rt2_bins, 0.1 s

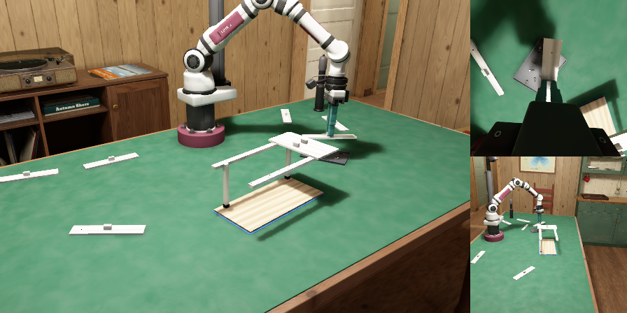R 383 250 96, 4 -7 -100, 88 -47 7, 7. Camera 1231 -710 570, -75 52 -41, 57 82 0

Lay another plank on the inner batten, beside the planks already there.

0 133 114 137 129 130 115 255
